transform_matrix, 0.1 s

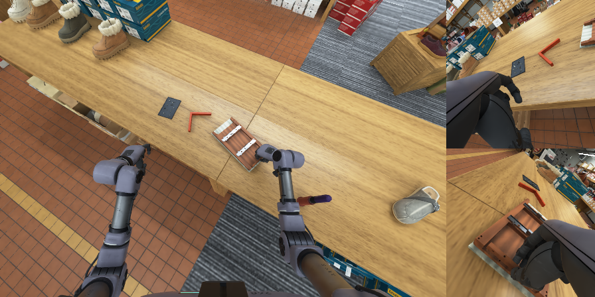R 485 -201 799, 3 2 -100, 66 75 3, 3, tips 15 36 124, 21 55 125, 5 54 125, -12 43 56, -28 41 51. L 440 350 930, 0 0 -100, -100 0 0, 27, tips 16 -18 108, 23 -75 110, 5 -44 74, -11 -40 66, -27 -38 59. Base. Head 0 69. Camera 216 0 1645, 36 0 -93, 0 -100 0
right matrix: -0.749 0.662 0.030 0.485 0.663 0.749 0.019 -0.201 -0.010 0.034 -0.999 0.799; gripper: 0.003; thumb: 0.015 0.036 0.124; index: 0.021 0.055 0.125; middle: 0.005 0.054 0.125; ring: -0.012 0.043 0.056; little: -0.028 0.041 0.051
left matrix: 0.000 -1.000 0.003 0.440 -1.000 0.000 -0.004 0.350 0.004 -0.003 -1.000 0.930; gripper: 0.027; thumb: 0.016 -0.018 0.108; index: 0.023 -0.075 0.110; middle: 0.005 -0.044 0.074; ring: -0.011 -0.040 0.066; little: -0.027 -0.038 0.059
base: 0.000 0.000 0.000
head: 0.000 1.200

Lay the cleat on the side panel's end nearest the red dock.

right matrix: -0.749 0.662 0.031 0.486 0.663 0.748 0.019 -0.201 -0.011 0.035 -0.999 0.795; gripper: 0.000; thumb: 0.015 0.047 0.120; index: 0.021 0.050 0.123; middle: 0.005 0.048 0.122
